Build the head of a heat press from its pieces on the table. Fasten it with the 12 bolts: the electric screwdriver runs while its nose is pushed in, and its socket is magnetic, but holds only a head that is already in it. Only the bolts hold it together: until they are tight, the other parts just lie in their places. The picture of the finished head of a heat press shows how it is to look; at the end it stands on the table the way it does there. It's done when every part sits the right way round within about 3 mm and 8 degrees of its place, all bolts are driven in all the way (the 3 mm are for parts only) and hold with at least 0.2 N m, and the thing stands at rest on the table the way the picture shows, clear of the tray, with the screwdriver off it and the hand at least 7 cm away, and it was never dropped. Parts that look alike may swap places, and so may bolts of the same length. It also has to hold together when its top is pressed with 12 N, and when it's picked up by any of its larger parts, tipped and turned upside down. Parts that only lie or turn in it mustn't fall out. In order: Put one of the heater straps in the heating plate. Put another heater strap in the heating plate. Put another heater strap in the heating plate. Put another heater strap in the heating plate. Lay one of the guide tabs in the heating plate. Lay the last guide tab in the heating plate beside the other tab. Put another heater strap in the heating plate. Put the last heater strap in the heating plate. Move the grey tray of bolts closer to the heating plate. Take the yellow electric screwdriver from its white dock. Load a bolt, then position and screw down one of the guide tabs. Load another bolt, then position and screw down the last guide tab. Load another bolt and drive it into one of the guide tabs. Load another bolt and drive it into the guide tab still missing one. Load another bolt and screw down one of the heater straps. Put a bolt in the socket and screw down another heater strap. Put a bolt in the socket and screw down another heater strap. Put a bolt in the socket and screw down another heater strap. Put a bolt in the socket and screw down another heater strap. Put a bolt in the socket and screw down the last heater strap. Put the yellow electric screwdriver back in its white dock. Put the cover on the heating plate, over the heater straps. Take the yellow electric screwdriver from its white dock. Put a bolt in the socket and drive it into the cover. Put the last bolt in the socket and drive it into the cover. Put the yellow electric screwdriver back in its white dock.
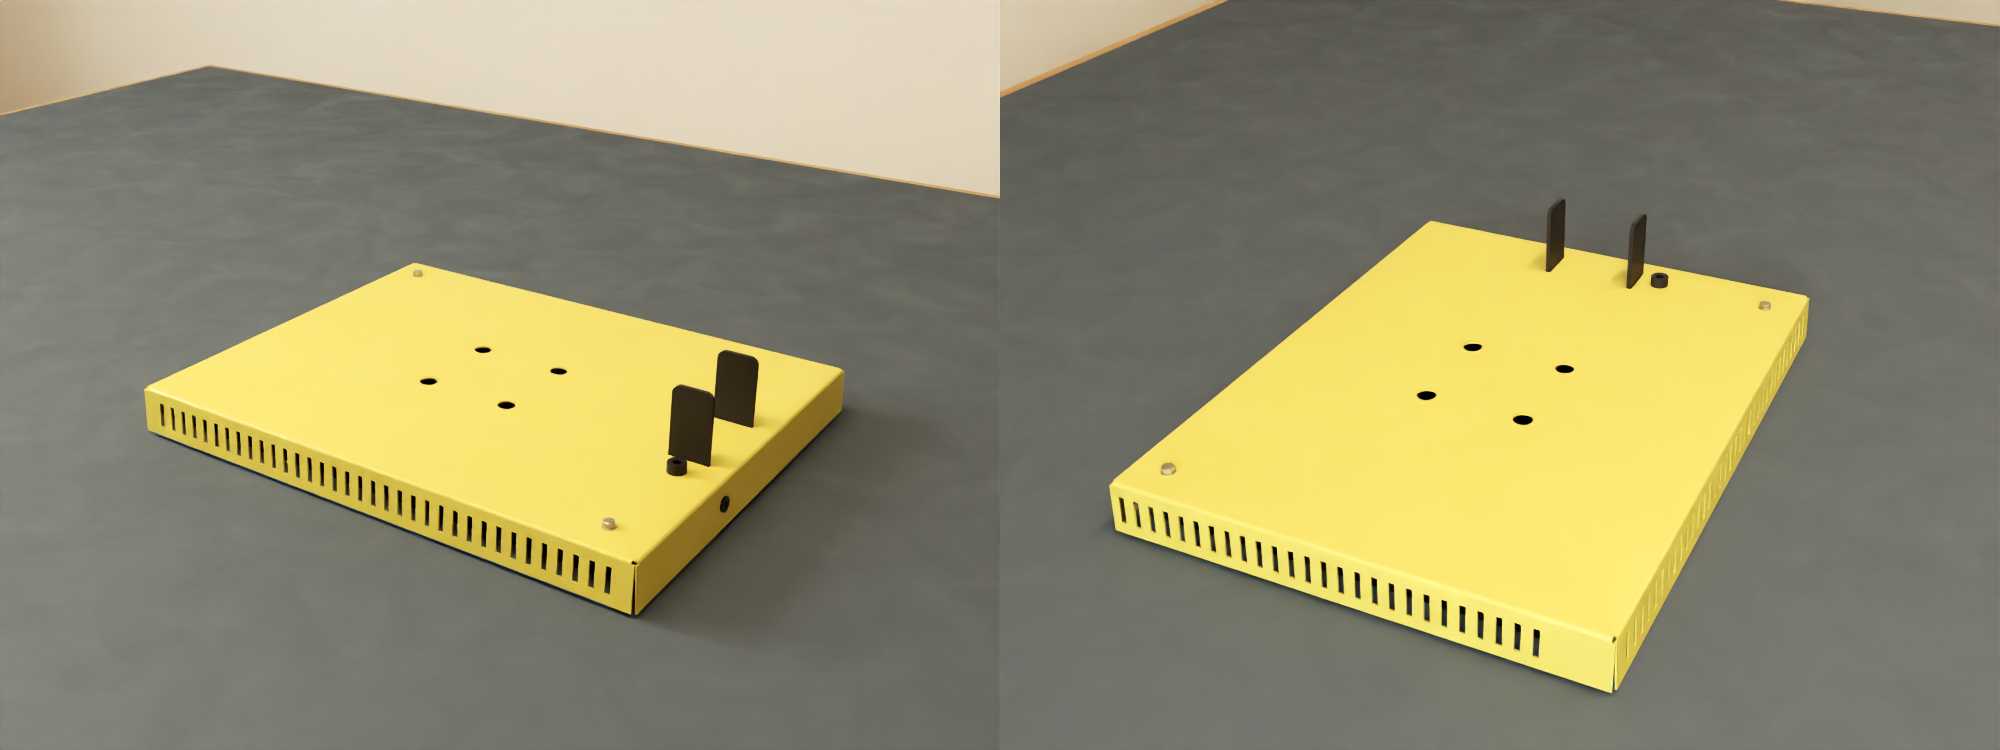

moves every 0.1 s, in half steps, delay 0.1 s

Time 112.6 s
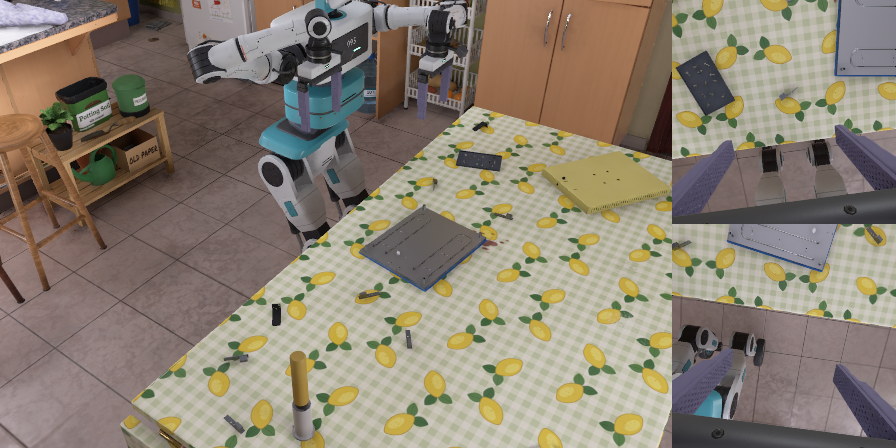C537 R486707638500600501442501419128e414661630 L569724685500600500442500419128e591675754

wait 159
R499502497500504500500
R498504495501508498500
R498508490503510497500e491510500
R497512488503514497500
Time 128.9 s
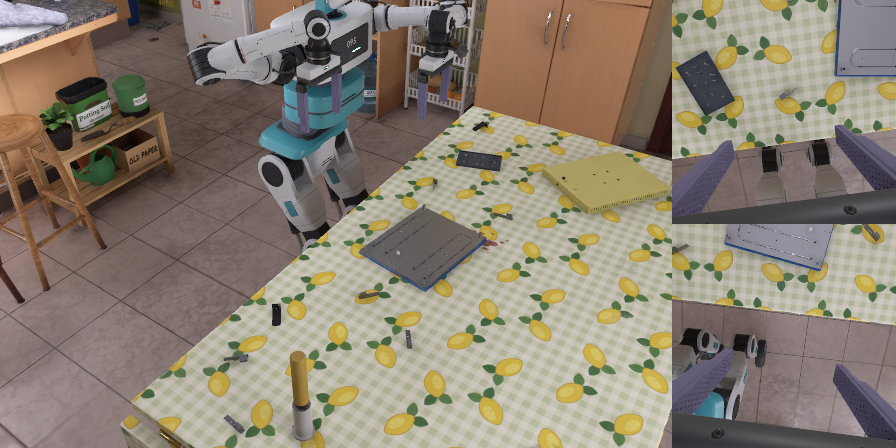C537 R486707637501600502439502421128e414662630 L569724685500600500442500419128e591675754

R498514486503520497500e488514501
R497518483503522497500e488516503
R497520483505526498500e486520502
R497526481506528496500e487526501
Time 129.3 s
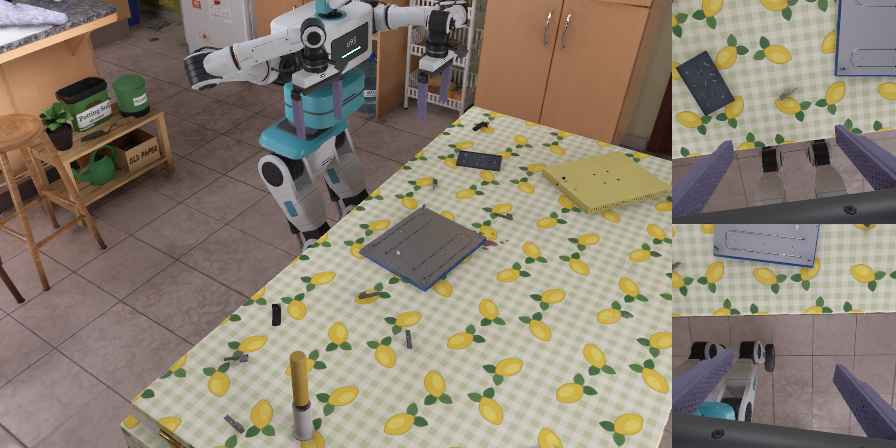C537 R485711633503600505427506432128e411666630 L569724685500600500442500419128e591675754

R500530480506530496500e487530499
R501532483508530497500e491534496
R503536484510530498500e491536496
R506540485510530498500
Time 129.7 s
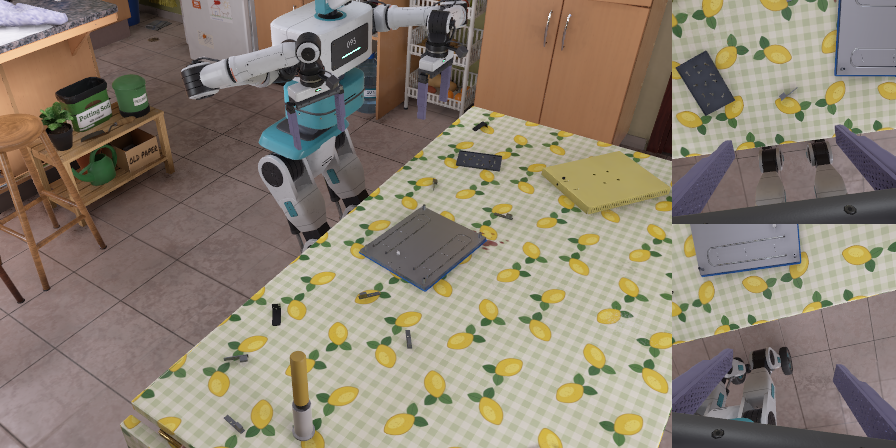C537 R485718629508599510414512451128e408672630 L569724685500600500442500419128e591675754

R511544490510530498500
R515546491509530500500e503534493
R516546494510530502500e509538489
R521546498510526502500
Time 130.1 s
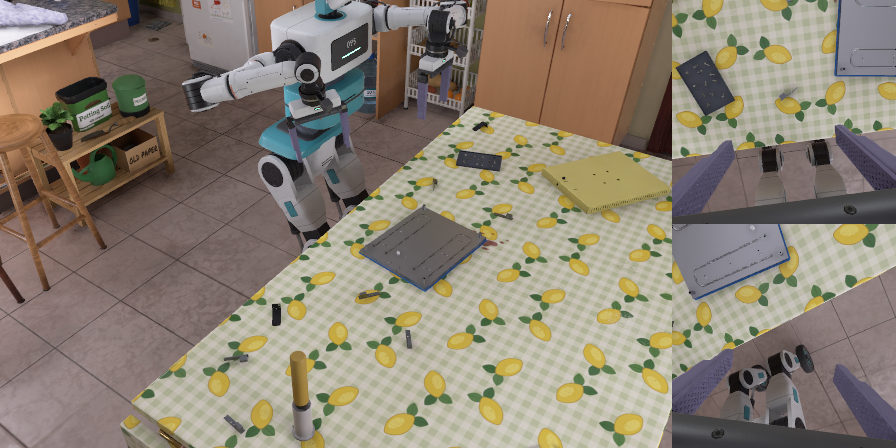C537 R488728627511598515405515473128e408681628 L569724685500600500442500419128e591675754

R523546502507524503500
R524546504506522505500e522532486
R526544505506520505500e524524485
R526540505504518506500e526518485 Le500500500
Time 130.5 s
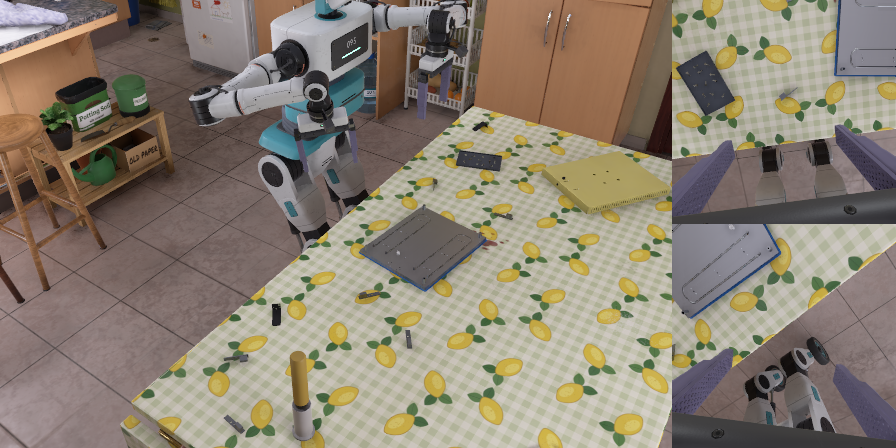C537 R492737627512597519401514490128e412689625 L569723685500600500442500419128e591675754

R526538505501518507500e526514485
R528536506501518507500e531512483
R524534506501514507500e528506486
R517530505499512508500e525506487
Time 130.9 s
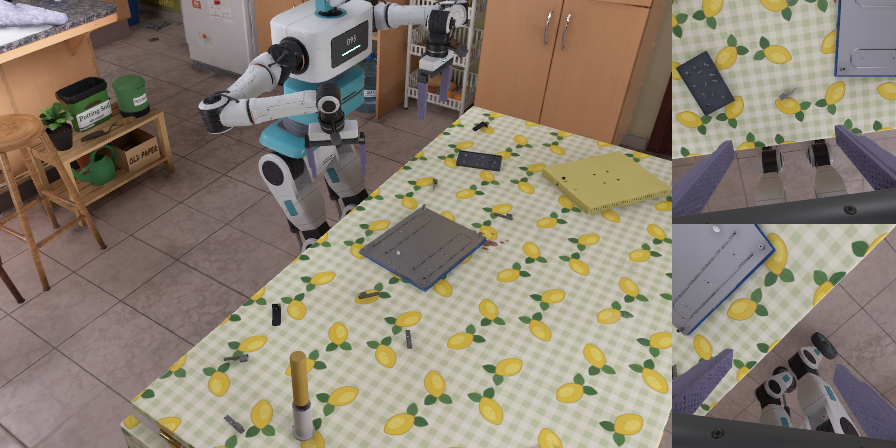C537 R499746628509597520400508505128e418693622 L569724685500600500442500419128e592675754

R518524504497510507500
R516522503496508505500e522500490
R511520500496508505500
R509514500496506505500e516494494
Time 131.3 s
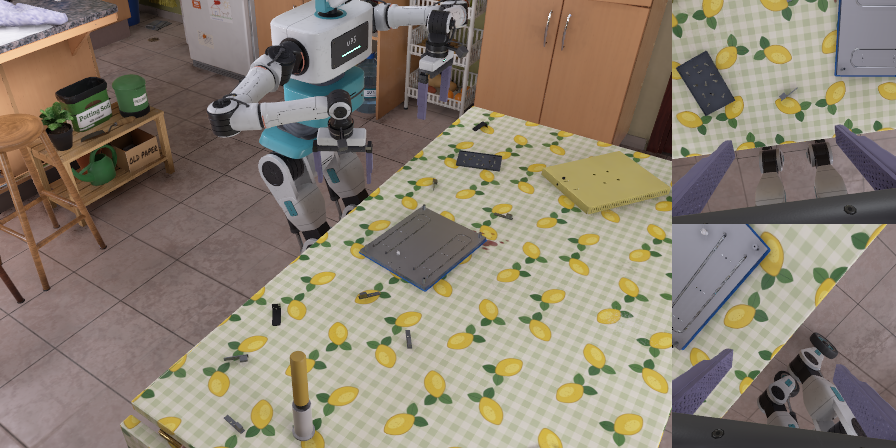C537 R502752629505598518401503512128e424694619 L569724685500600500442500419128e591675754

R506512501498504505500
R504508500498504504500
R502506501
R503502499498502499500
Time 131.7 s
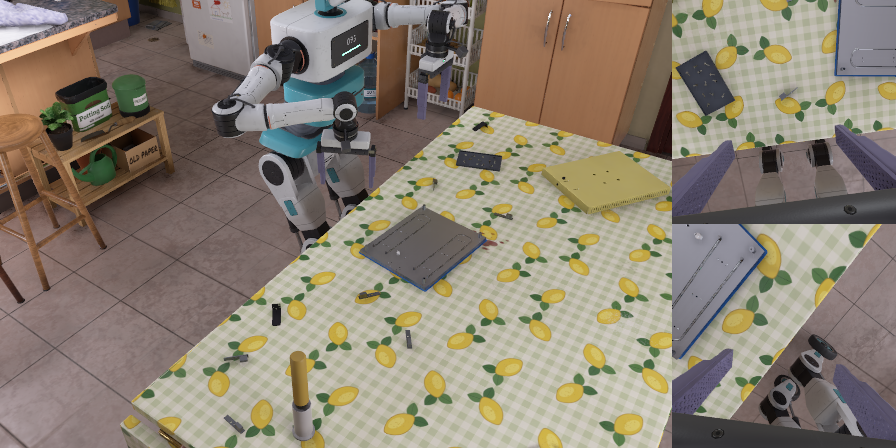C537 R504754629502599516401500516128e427693618 L569724685500600500442500419128e592675754

hold
R500500500500500500500
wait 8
B499500498
R492500499500502500500 L498500495500502500500 B494500490
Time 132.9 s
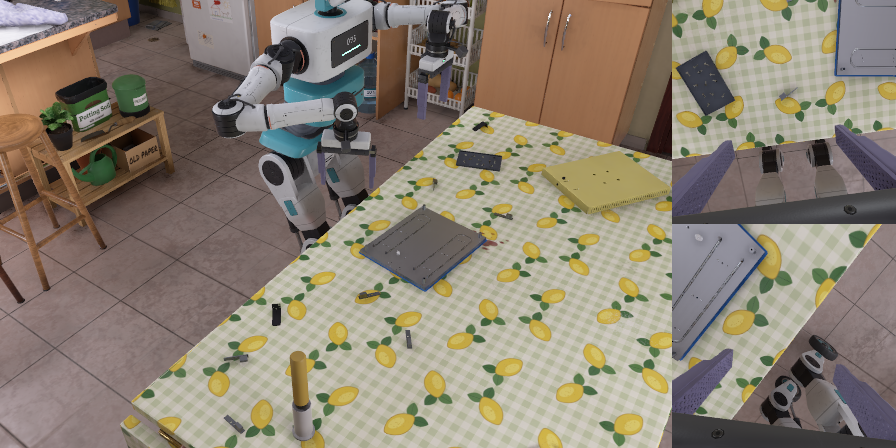C537 R504754629502599516401500516128e427694618 L569724685500600500442500419128e592675754

R480500496500504500500 L489500486500504500500 B486500478
R466500494500508500500 L477498477500508500500 B477501465
R455500493500510500500 L472498470500510500500 B469501454
R454498495500510500500 L472498470499510497500 B462502444
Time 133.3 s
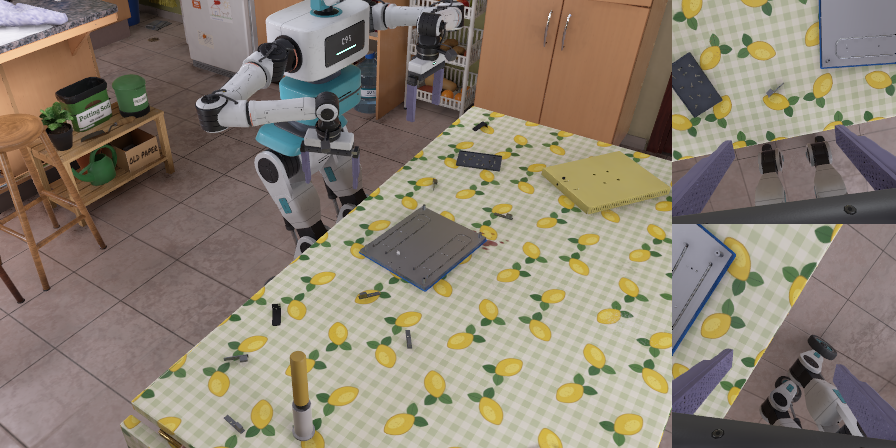C537 R488754630503599515403499526128e411692626 L559724680500600500434500425128e586675748

R457498498501510498500 L473498473499510497500 B458502436
R464498502500508500500 L475498478498508499500 B454503430
R471500500500506500500 L479500484500506500500 B452503427
R479500504500504500500 L484500491500504500500 B451504425
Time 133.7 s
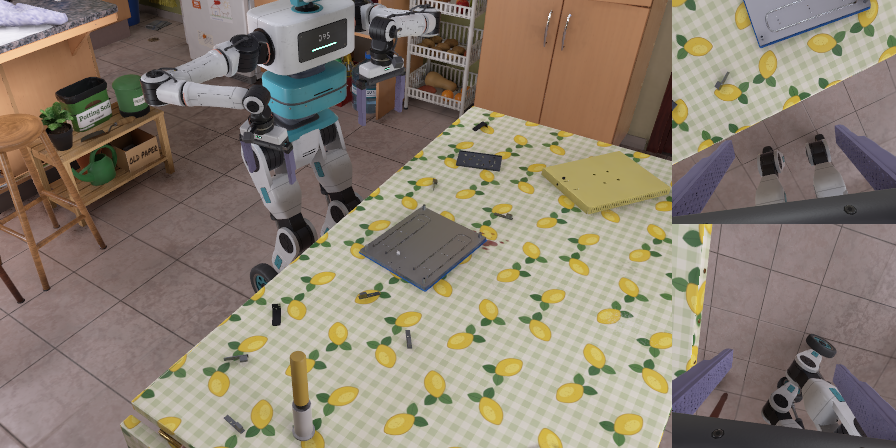C537 R443754643508599514413500550128e367689660 L524724672501600500417501444128e564674733

R488500503 L491500496 B452504426
R499500502 B454503429
R507500499 L506500501 B458502435
R516500494500498500500 L515500505499498502500 B463502443
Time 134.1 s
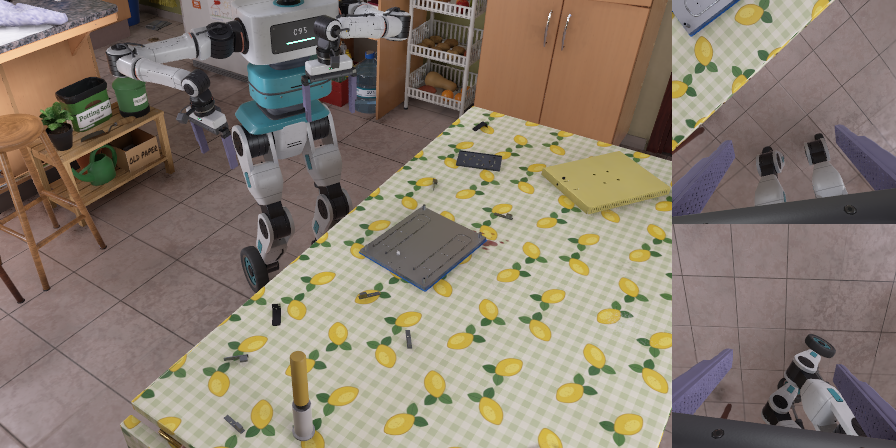C537 R402754669511599511428500569128e333687705 L487724678501600500406501466128e540674728

R524500491499494502500 L525500507499494502500 B469502452
R532500488499492502500 L532502508499492502500 B476501463
R537500481500492500500 L535502509500492500500 B484500475
R540500478502490501500 L540502509500490500500 B492500488
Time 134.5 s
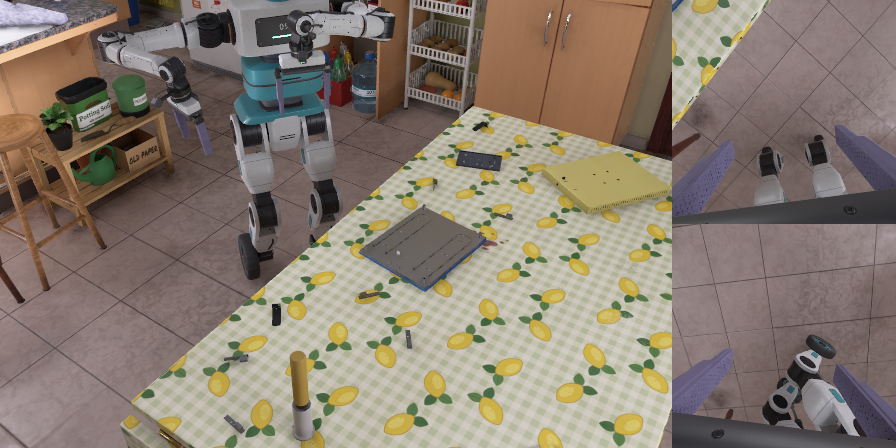C537 R384754689512599509436500577128e320689731 L471723687500600499403500477128e531675729

R540500478502490501500 L540500509502490501500 B501500494
R528500486500492500500 L528500506502494501500 B510500488
R503502497500500500500 L503502499e501492503 B518500475
R479502508500506500500 L478502495501504498500 B525499463
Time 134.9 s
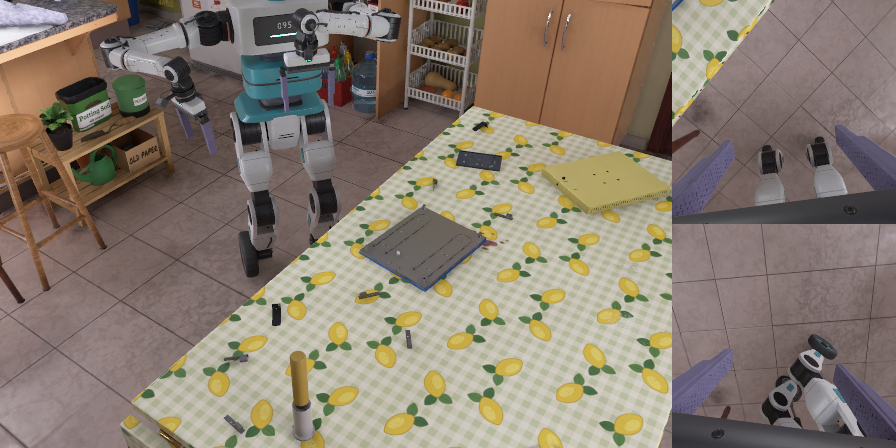C537 R388754687512599510434500575128e322693727 L475723688500600499403500474128e535675729

R469500517500508500500 L466500492501510498500 B532498453
R467500520500508500500 L466500492500510500500 B538498444
R471502520500508500500 L470502493500508500500 B543498436
R478502521500508500500 L473500497500508500500 B548497431
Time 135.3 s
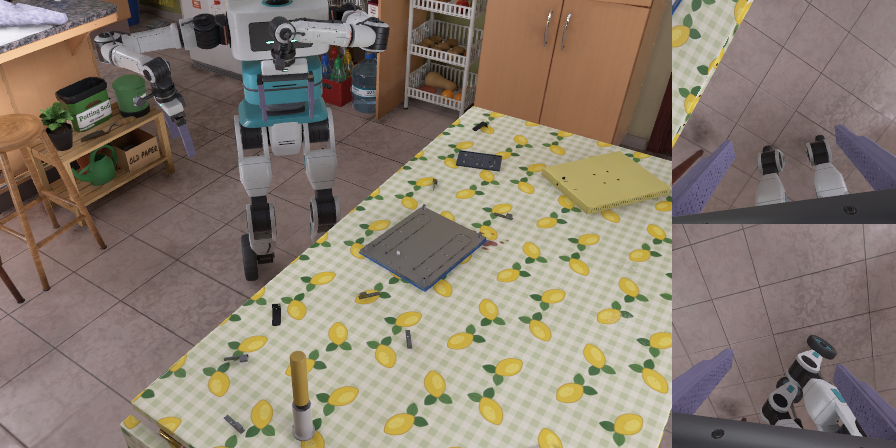C537 R371754686513599508450500586128e314691738 L456724671501600500400501493128e522674702

R483502519501506498500 L477500498500506500500 B551496427
R487502514503506499500 L483500499500504500500 B552496424
R491500511 L487500501500504500500 B552496423
R497498507500502500500 B551496425
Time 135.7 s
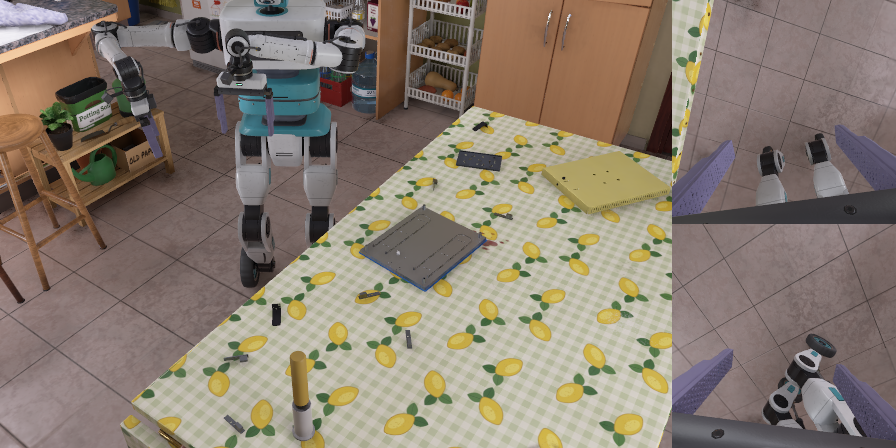C537 R350754687515599504475500597128e308688753 L428724650501600500402501520128e499674666

R500500500 L500500500 B549497428
R503500493500498500500 L507500499499498502500 B545497433
R506500487500496500500 L512500497499496502500 B540498441
R506500481500494500500 L516500494500494500500 B535498449
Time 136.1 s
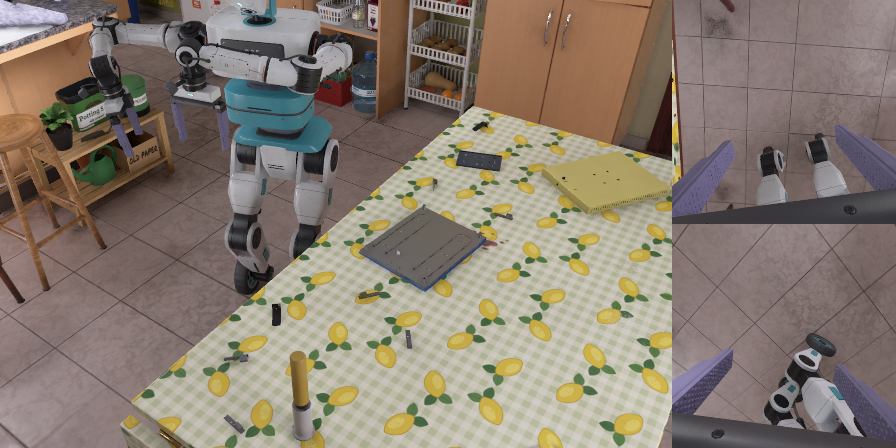C537 R332754690516599501497500600128e306688763 L400724636501600500409501542128e473674635

R509500475500492500500 L521500492500494500500 B528499459
R510498472500492500500 L526500490500492500500 B521499469
R512498468499492502500 L532498488500490500500 B513500481
R514498464499492502500e490510454 L532498486500490500500
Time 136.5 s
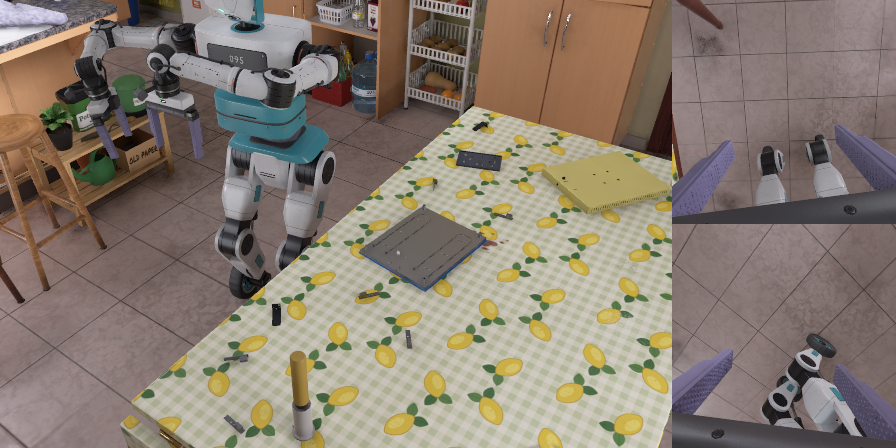C537 R323754687516599499505500600128e304691762 L386724628501600500413501549128e458675618

R515500461500490500500 L535500485500490500500 B502500503
R514500464500490500500 L534500487500492500500 B504500511
R512502468500492500500 L528500486500492500500 B508500518
R513500471500492500500 L525500487500492500500 B511500525
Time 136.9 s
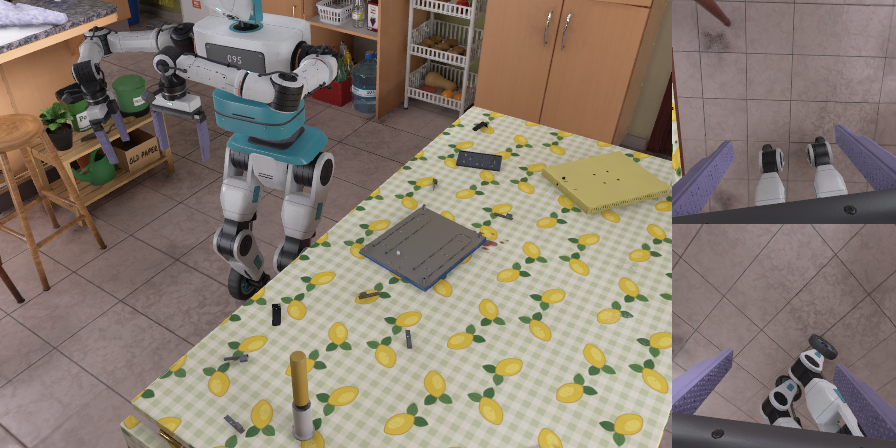C537 R325754679516599500499500600128e301694750 L391723624500600500410500543128e465675614

R514498473499492502500 L524500491500494500500 B514501532
R513500475499494502500 L524500491500494500500 B517501539
R513500475500494500500 L524500491500494500500 B520501545
R512500477500494500500 L520502494500494500500 B522501551
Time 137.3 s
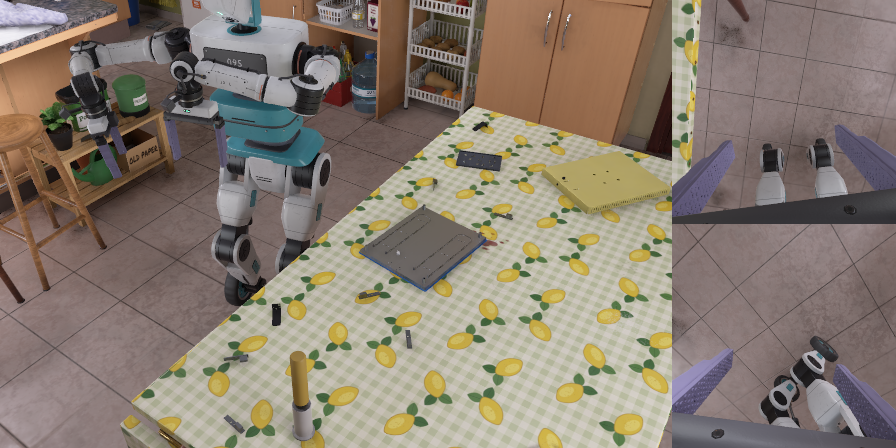C537 R331754656515599503483500599128e297696724 L406723612500600499404500528128e479676610

R511500481500494500500 L519500497501494498500 B524501557
R512500483500496500500 L521500498503494499500 B527501562
R514500484500496500500 L519500497500494500500 B529502567
R515502487500496500500 L519502497500496500500 B530502571
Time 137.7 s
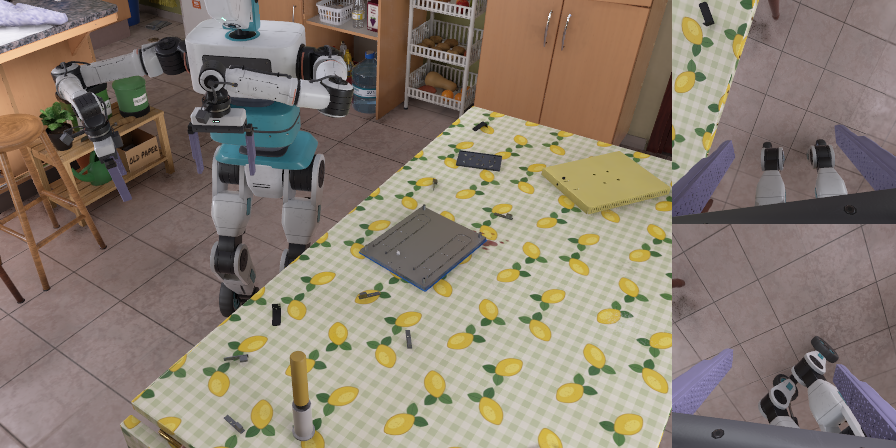C537 R344754625515599506462500593128e297697685 L426723598500600500400500507128e498676610

R514500489500496500500 L517500501500496500500 B531502574
R510498491499496502500 L512500503 B533502577
R510500491499496502500 L510500502500498500500 B534503580
R510500493 L511500500 B535503581
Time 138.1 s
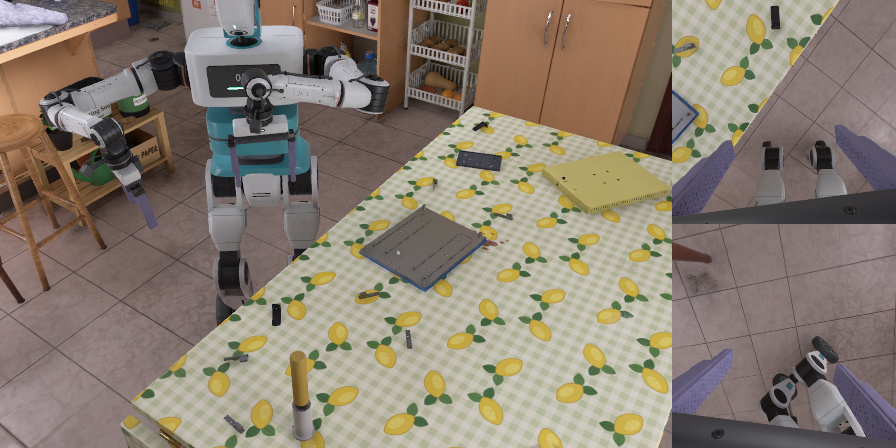C537 R367754591512599510440500580128e307698637 L454724586500600499402500481128e521676614

R508500497500498500500 L510500502500498500500 B535503582
R505500498 B535502582
B534502582
R500500500498500499500 B534503581
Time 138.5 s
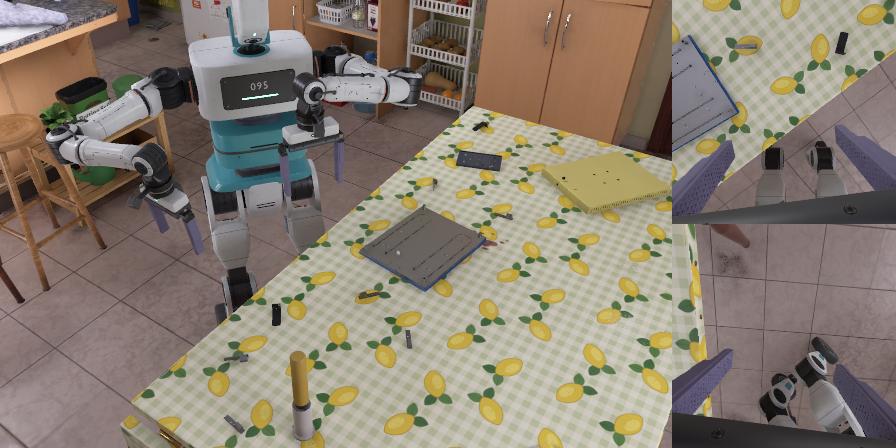C537 R400754562509599513421499561128e330699591 L485724581500600499410500456128e542677625

B534503580
R497498501 L498500499 B533502577
R493500501500502500500 L495500496 B531502574
R488500501 L492498494500502500500 B530502570
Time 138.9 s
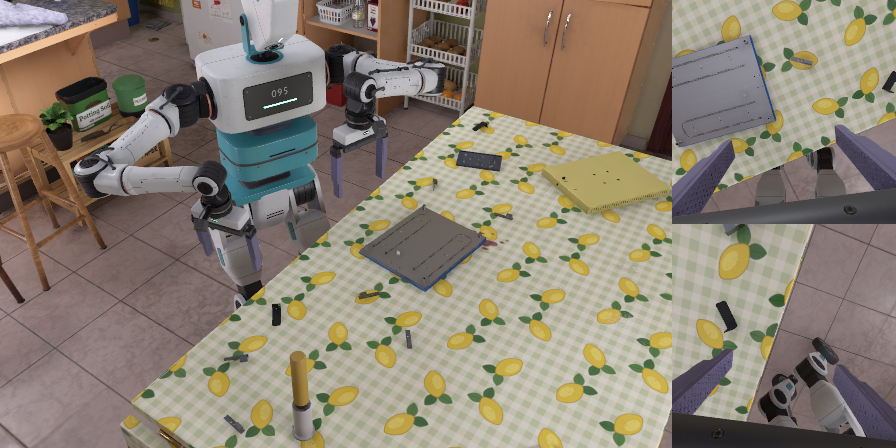C537 R436754544506599514408500540128e360699555 L513724582500600500424500436128e559677639

R488500501500504500500 L494498495500504500500 B528502566
R487500499 L492500492e492492492 B526502562
R485500500500504500500e481490504 L490500489500504500500 B524501557
R481498498500504500500 L488498488500506500500 B522501551
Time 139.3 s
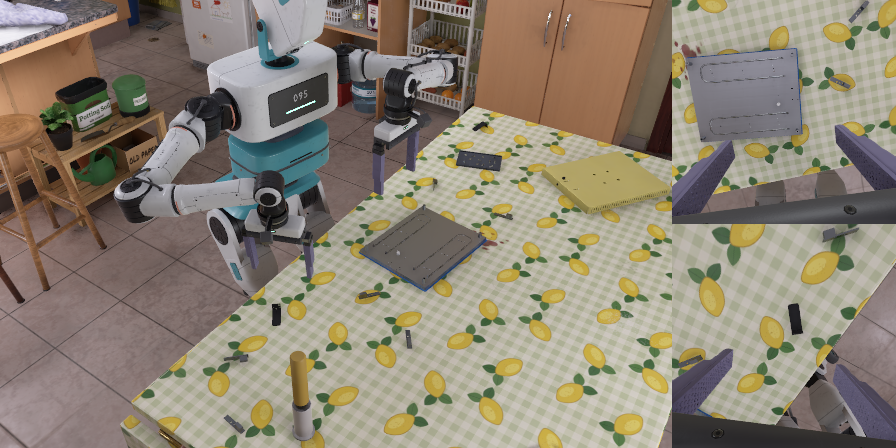C537 R466754535503599516403499522128e390699532 L535724587500600500437500422128e568676652

R479498497500504500500 L489498486 B519501544
R477500497500506500500 L489500484500504500500 B516500537
R476500496501506498500 L488500482500506500500 B513500531
R475500493501506498500 L487500481500506500500 B510500525
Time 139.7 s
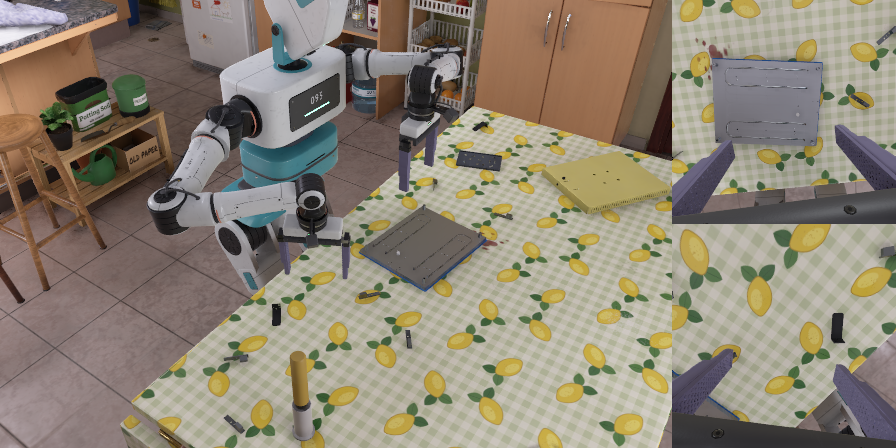C537 R484754533501599516401499513128e409696520 L547724591500600500445500417128e572675660

R476500494500506500500 L487500481500506500500 B507500517
R476500496500506500500 L487500481500506500500 B504500509
R472500494500506500500 L487500479500506500500
R475500493500506500500 L488500482501506498500
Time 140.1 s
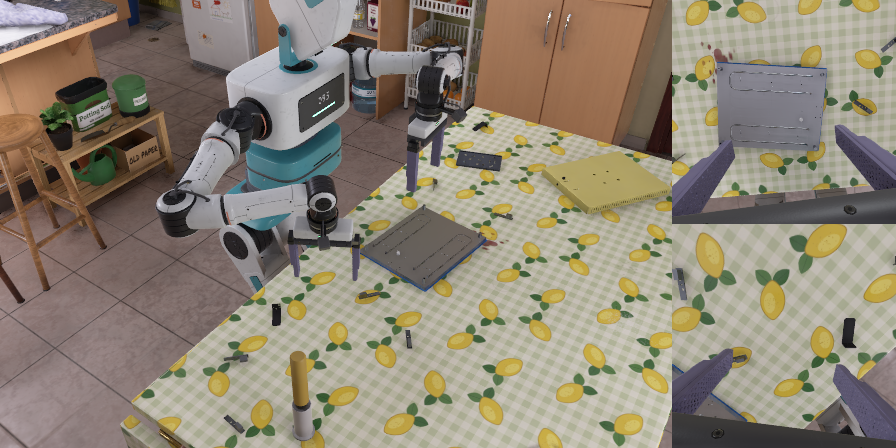C537 R489754531502599516401500511128e413695517 L552724590500600500446500416128e572675660

R485498495500504500500 L490500487
R492500499500502500500 L496500494498502499500
L499500497
hold
